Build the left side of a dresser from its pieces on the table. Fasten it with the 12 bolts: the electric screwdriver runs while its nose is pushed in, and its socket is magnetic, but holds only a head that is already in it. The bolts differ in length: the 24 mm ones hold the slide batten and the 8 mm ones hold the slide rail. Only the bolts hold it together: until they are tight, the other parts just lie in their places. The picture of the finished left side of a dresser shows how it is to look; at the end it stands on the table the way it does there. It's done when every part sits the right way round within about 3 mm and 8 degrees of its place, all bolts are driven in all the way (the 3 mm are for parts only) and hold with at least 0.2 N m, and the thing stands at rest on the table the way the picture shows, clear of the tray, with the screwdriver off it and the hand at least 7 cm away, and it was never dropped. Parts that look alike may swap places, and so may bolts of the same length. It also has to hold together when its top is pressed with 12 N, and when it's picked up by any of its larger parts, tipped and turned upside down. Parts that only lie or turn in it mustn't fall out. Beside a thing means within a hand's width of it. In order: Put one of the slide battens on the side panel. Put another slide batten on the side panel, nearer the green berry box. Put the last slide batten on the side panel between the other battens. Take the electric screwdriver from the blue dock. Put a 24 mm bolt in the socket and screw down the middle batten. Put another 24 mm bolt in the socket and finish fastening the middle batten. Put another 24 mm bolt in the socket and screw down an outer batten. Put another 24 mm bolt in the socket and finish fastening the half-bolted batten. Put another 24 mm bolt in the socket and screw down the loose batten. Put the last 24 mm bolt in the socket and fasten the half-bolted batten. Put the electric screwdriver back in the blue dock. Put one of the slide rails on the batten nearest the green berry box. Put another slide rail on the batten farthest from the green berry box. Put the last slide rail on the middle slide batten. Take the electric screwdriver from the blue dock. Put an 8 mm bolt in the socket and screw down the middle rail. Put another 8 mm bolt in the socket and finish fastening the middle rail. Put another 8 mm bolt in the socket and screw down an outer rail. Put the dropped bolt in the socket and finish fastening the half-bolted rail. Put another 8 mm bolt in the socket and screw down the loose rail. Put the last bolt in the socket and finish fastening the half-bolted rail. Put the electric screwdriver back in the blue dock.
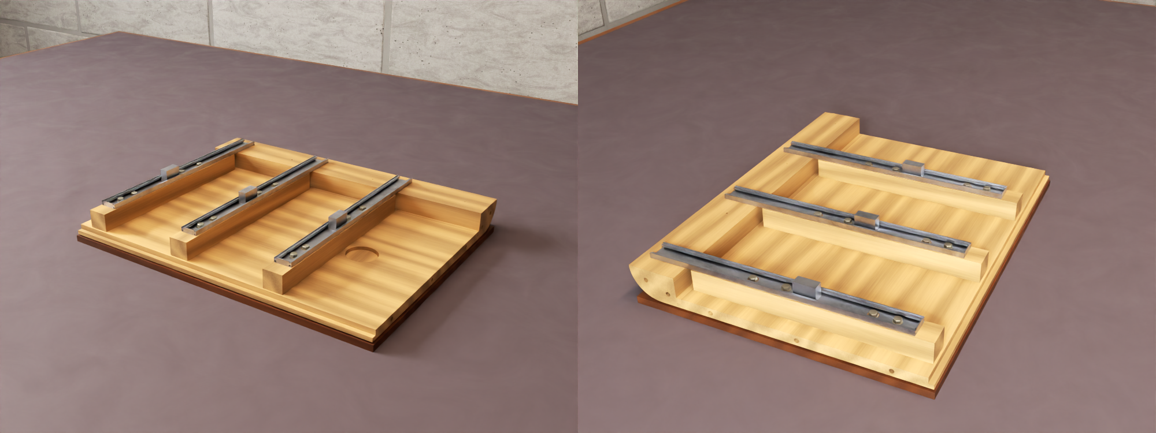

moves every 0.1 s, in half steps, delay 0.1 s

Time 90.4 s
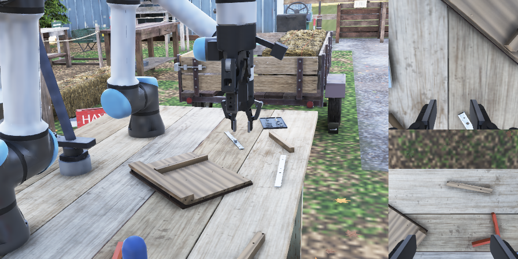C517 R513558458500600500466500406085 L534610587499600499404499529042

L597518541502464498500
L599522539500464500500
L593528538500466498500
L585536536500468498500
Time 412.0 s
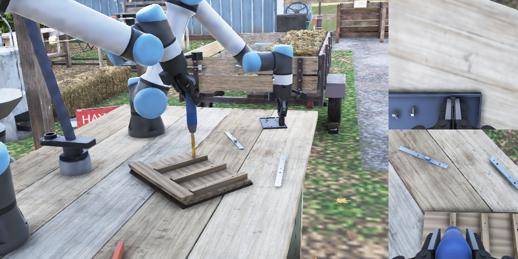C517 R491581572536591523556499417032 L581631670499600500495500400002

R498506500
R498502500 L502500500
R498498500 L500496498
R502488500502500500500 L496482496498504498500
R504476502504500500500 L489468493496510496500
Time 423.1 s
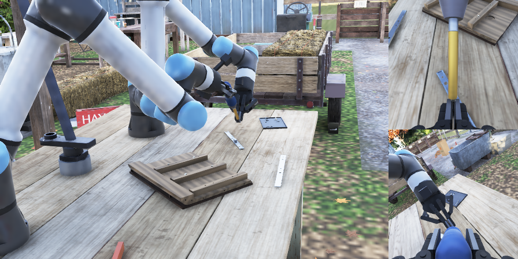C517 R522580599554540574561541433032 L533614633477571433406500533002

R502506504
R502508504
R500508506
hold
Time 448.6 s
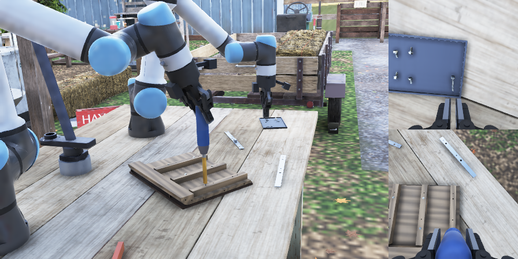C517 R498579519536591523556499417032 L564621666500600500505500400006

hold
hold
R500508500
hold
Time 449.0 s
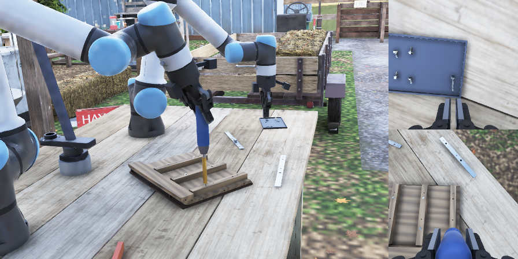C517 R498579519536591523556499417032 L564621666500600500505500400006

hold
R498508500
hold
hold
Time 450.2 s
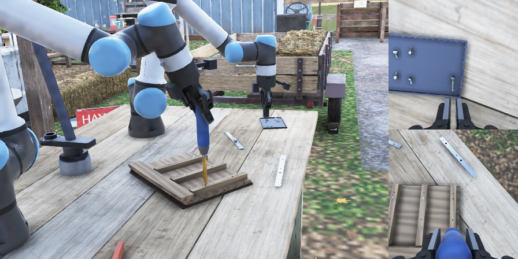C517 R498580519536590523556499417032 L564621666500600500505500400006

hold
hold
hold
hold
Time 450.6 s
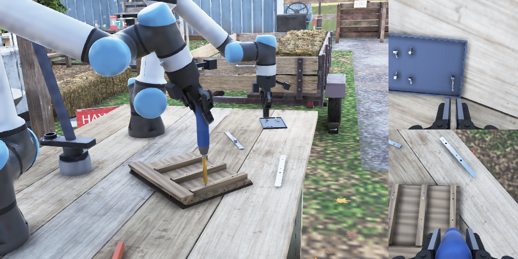C517 R498579519536591523556499417032 L564621666500600500505500400006

hold
hold
hold
hold
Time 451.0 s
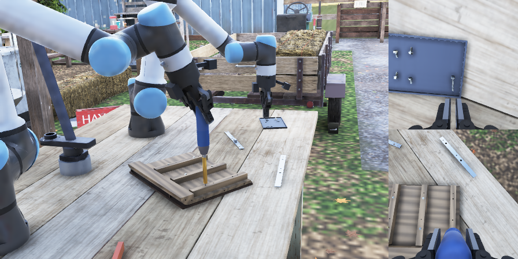C517 R498579519536591523556499417032 L564621666500600500505500400006

hold
hold
hold
hold
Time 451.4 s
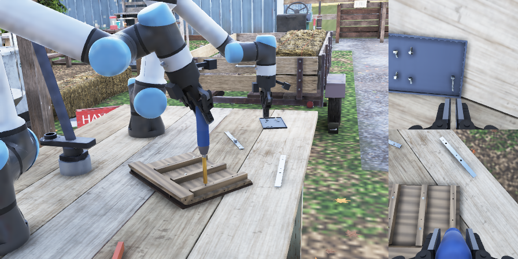C517 R498579519536591523556499417032 L564621666500600500505500400006

hold
hold
L500502500
L504512502
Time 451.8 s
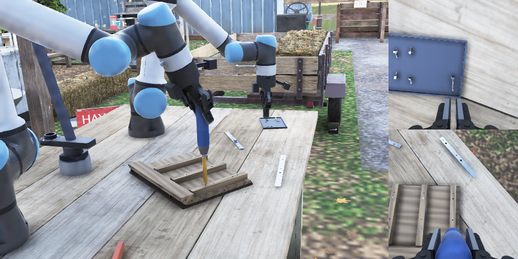C517 R498579519536591523556499417032 L564621666500600500505500400006

L508522501500502500500
L510530503
L512534503500502500500
L508528501500502500500
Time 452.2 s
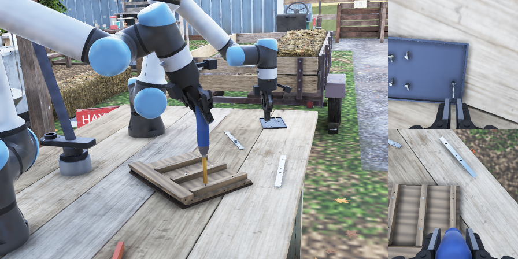C517 R498579519536591523556499417032 L566625666500600500504500400006

L502518500
L500508498
L500506500
L500506500
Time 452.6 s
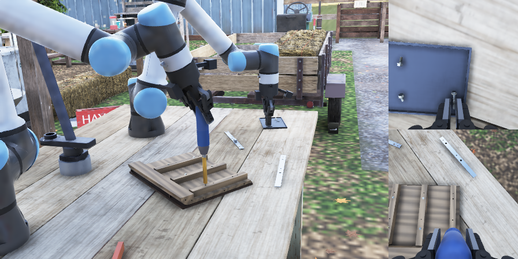C517 R498579519536591523556499417032 L567629666499600500503500400006

L498506500
L498506500
L500506500
L506504500500502500500
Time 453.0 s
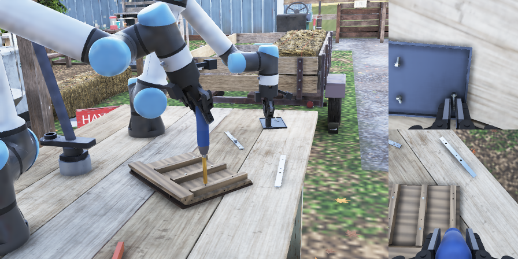C517 R498579519536591523556499417032 L567631666500600500503500400006

L512504501
L518504503500502500500
L522502502500504500500
L524502500
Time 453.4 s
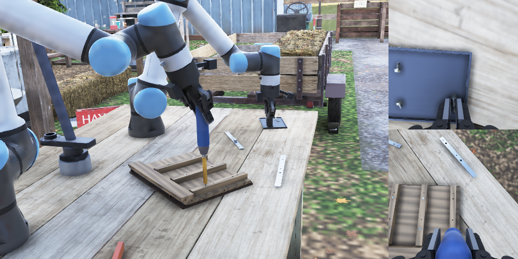C517 R498579519536591523556499417032 L569631666499600500501500400006

L522500498500502498500
L522500500500504498500
L520500501500504500500
L520500503500504500500
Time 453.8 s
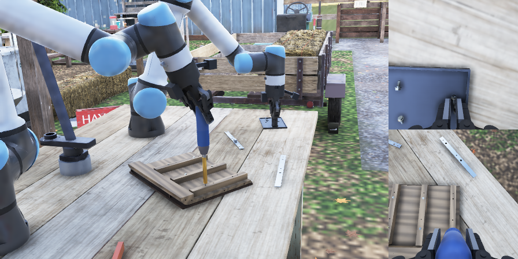C517 R498579519536591523556499417032 L574631666500600500498500400006

L520500503
L520502503500502500500
L520502501500502500500
L514502499500502500500
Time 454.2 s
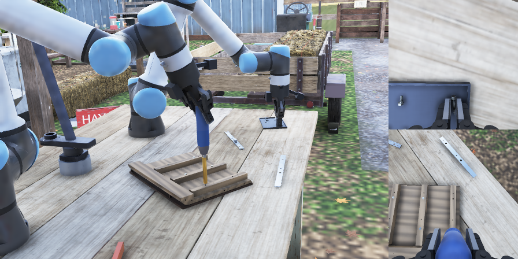C517 R498579519536591523556499417032 L578631667499600500496500400006

L512504499
L508504501
hold
L502504500
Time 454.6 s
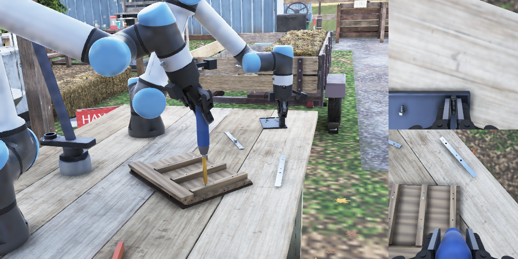C517 R498579519536591523556499417032 L581631667499600500495500400006

L502504500500500500495
hold
hold
hold
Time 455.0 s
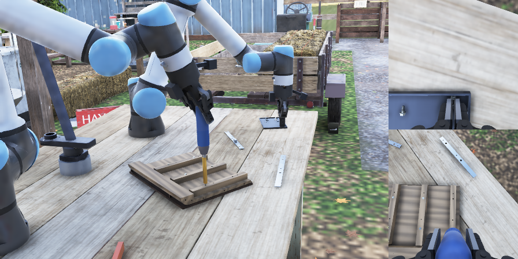C517 R498579519536591523556499417032 L581631667499600500495500400002

hold
hold
hold
hold
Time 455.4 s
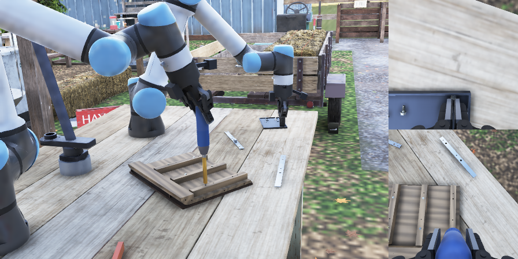C517 R498579519536591523556499417032 L581631667499600500495500400002

hold
hold
hold
L502504500500500498500
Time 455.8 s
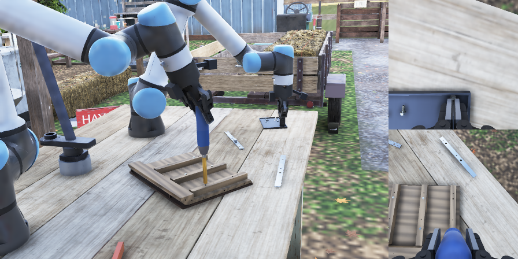C517 R498579519536591523556499417032 L581631667499600500495500400000

hold
hold
hold
hold
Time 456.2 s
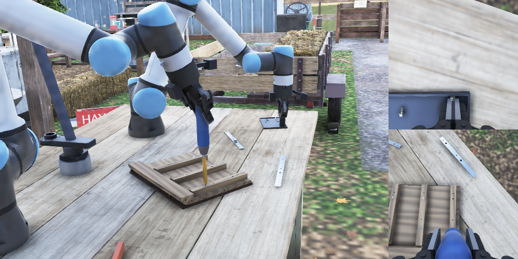C517 R498579519536591523556499417032 L581631667500600500495500400001

hold
hold
hold
hold
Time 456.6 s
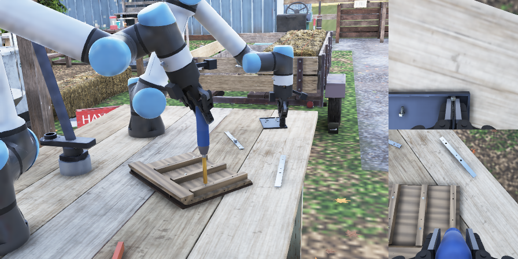C517 R498579519536591523556499417032 L581631667500600500495500400002

hold
hold
hold
hold
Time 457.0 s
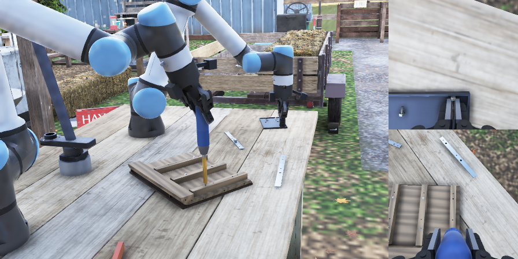C517 R498579519536591523556499417032 L581631667500600500495500400002

hold
hold
hold
hold
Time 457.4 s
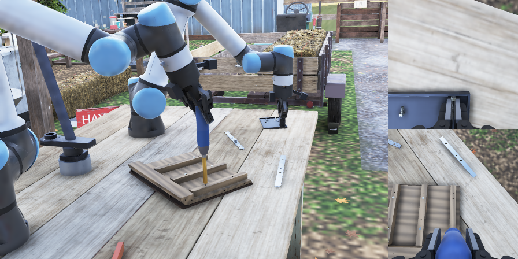C517 R498579519536591523556499417032 L581631667500600500495500400002

hold
hold
hold
hold
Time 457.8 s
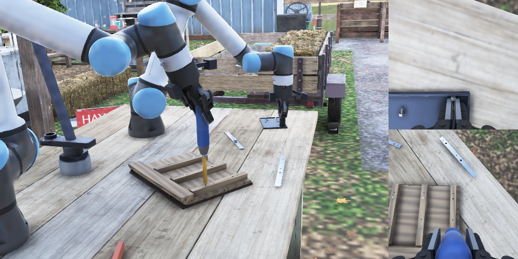C517 R498579519536591523556499417032 L581631667500600500495500400002

hold
hold
hold
hold
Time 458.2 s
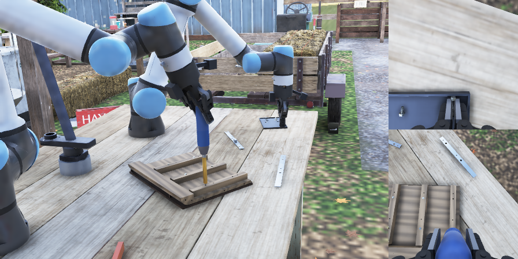C517 R498579519536591523556499417032 L581631667500600500495500400002

hold
hold
hold
hold
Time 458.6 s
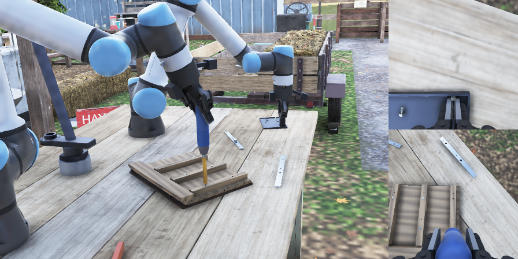C517 R498579519536591523556499417032 L581631667500600500495500400002

hold
hold
hold
hold
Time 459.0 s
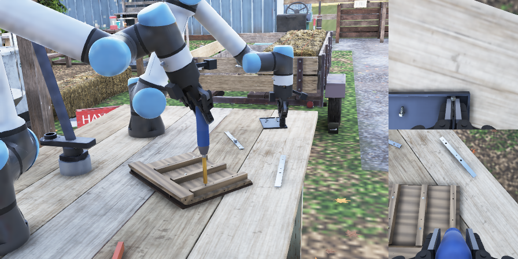C517 R498579519536591523556499417032 L581631667500600500495500400002

hold
hold
hold
R498508502
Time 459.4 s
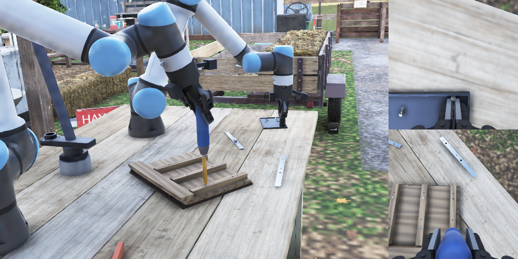C517 R498579519536591523556499417032 L581631667500600500495500400002

R496508502
R496508500
R498508498
hold
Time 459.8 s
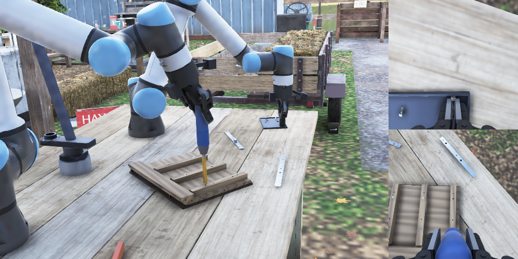C517 R498579519536590523556498417032 L581631667500600500495500400002

R500506498
hold
R502508500
hold
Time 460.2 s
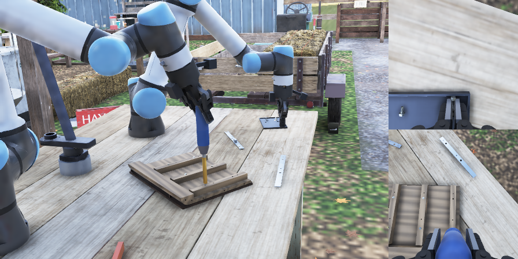C517 R498579519536591523556499417032 L581631667500600500495500400002

R500508502
R498508502
hold
R498506498
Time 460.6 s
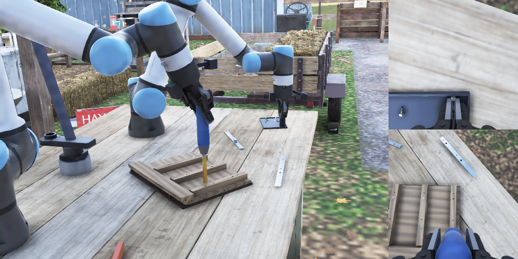C517 R499579519535591523556499417032 L581631667500600500495500400002

hold
hold
hold
hold
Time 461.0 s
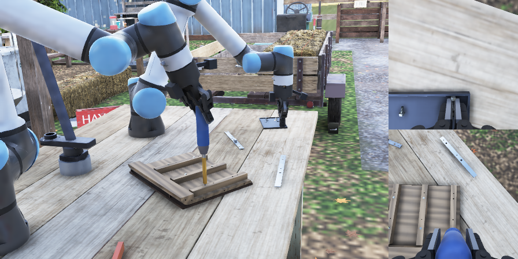C517 R498579519535591523556499417032 L581631667500600500495500400002

hold
hold
hold
hold
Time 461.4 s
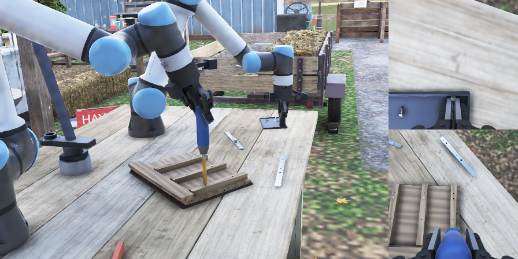C517 R498579519535591523556499417032 L581631667500600500495500400002

hold
R498508500
hold
R500506500
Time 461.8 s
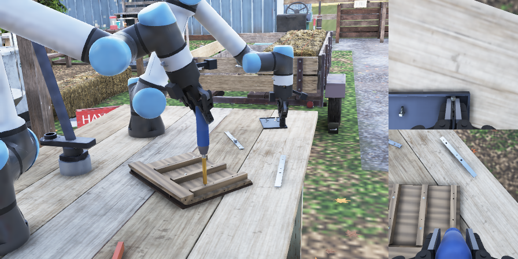C517 R498580519535591523556499417032 L581631667500600500495500400002

R500506500
hold
R498508500
hold
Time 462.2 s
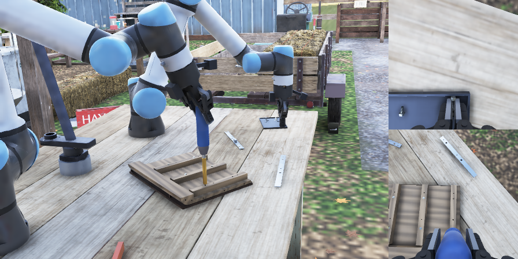C517 R498580519535591523556499417032 L581631667500600500495500400002

R500510500
hold
hold
hold
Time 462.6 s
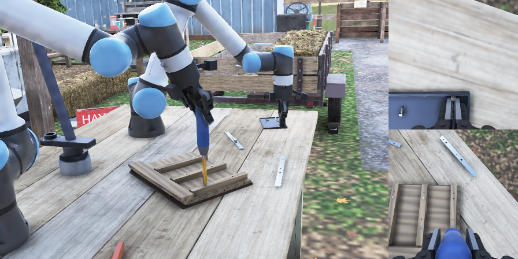C517 R498580519535591523556499417032 L581631667500600500495500400002

hold
hold
hold
hold
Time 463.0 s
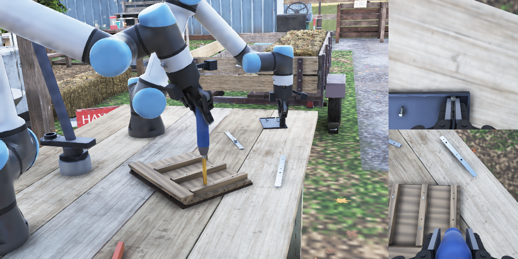C517 R498580519535591523556499417032 L581631667500600500495500400002

R498508500
hold
hold
R500510500
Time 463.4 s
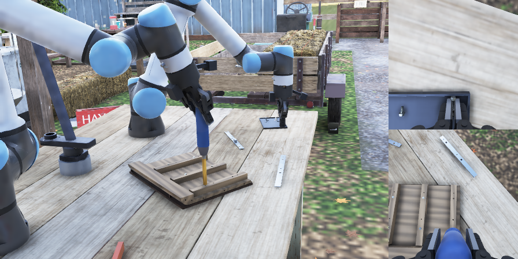C517 R498580519536591523556499417032 L581631667500600500495500400002

hold
hold
hold
hold
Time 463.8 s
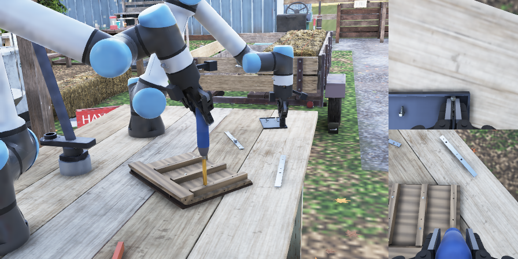C517 R498580519535591523556499417032 L581631667500600500495500400002

hold
hold
R498510498
hold
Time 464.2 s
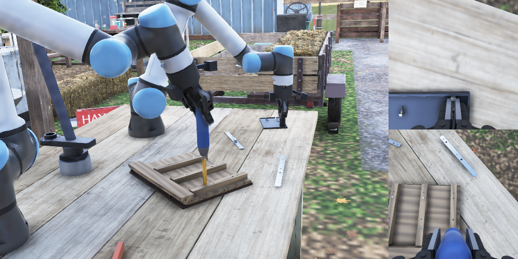C517 R498581519535591523556499417032 L581631667500600500495500400002

hold
hold
hold
R500510500
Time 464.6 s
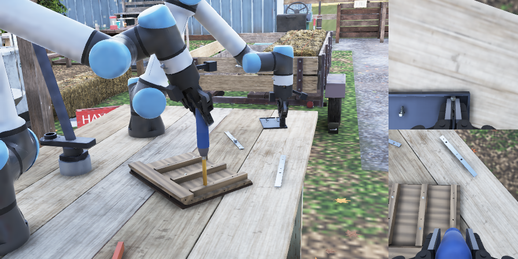C517 R498581519536591523556499417032 L581631667500600500495500400002

hold
hold
hold
hold
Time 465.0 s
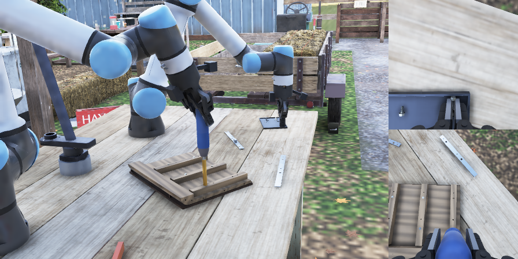C517 R498581519535591523556499417032 L581631667500600500495500400002

hold
R498510500
hold
hold
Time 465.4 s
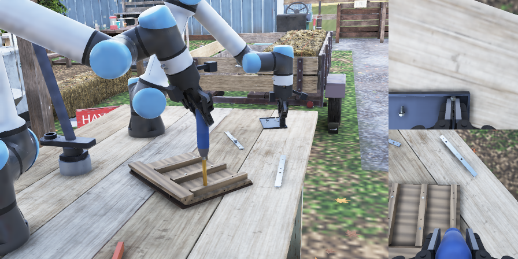C517 R498581519535591523556499417032 L581631667500600500495500400002

hold
hold
hold
hold
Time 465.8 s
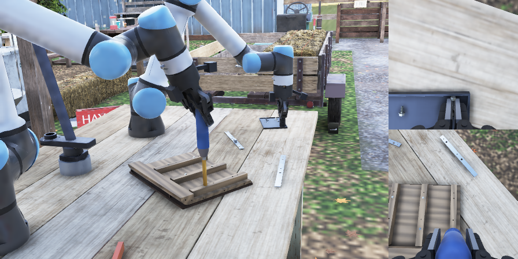C517 R498581519536591523556499417032 L581631667500600500495500400002

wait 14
L500504500500500500514
R500504500 L500504500500500500503
R500500500
R500492500
R498484498 L500506502
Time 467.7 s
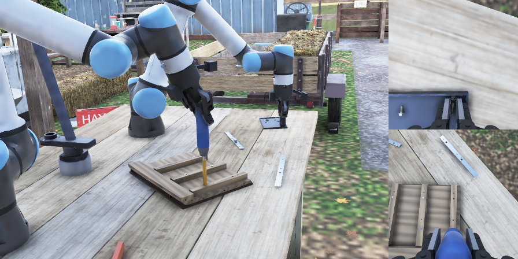C517 R498581519535591523556499417032 L581631666500600499495499400009

R498476498 L500502502
R498474500 L500500502
R500478500 L498492502
R500484500 L496482500
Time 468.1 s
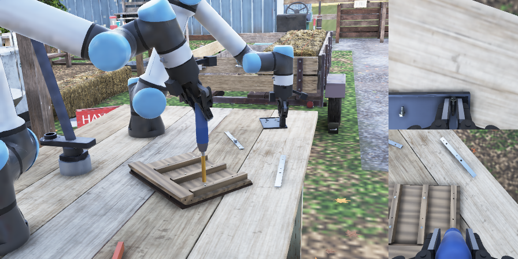C517 R498577519535591523556499417032 L581631667500600499495499400008

L494470500
L492466501500500500503
L490466501500500500503
L488472499500500500496
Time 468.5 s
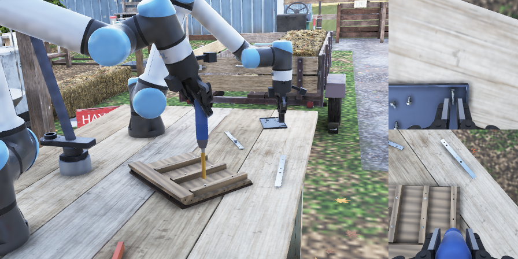C517 R498575519535591523556499417032 L580626667500600500495500400012

L490480499
L492488501
hold
L500498500
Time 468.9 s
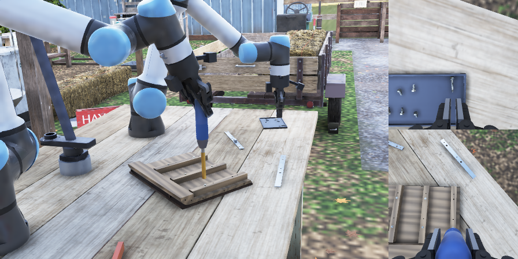C517 R498575519535591523556499417032 L578621667500600500495500400006

hold
hold
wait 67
L502504500
L506514502
